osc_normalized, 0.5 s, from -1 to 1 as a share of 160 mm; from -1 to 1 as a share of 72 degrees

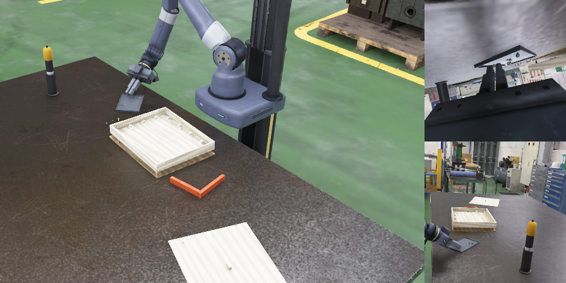R 357 -291 24, 80 25 -54, -30 95 0, 6. Base. Camera 1514 1369 1062, -60 -59 -54, -73 68 5

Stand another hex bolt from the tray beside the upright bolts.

[0.075, 0.081, 0.111, -0.200, -0.015, 0.195, 0.94, 0.000, 0.000, 0.000]
